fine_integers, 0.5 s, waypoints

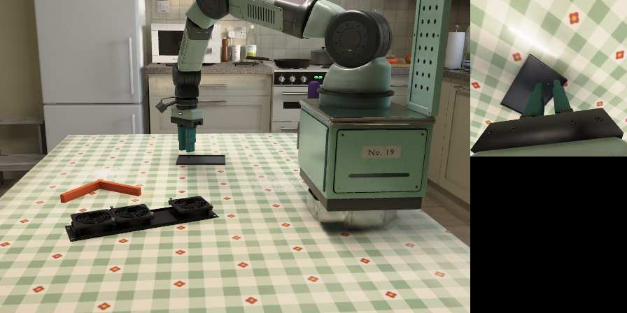R 365 -480 40, 1 0 -100, 67 -74 1, 22. Camera 362 1009 400, -10 -96 -25, -100 10 1
36496,-47968,3976,29315,11212,101,2151

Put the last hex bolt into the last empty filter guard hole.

36671,-47878,3327,29347,11149,1,872
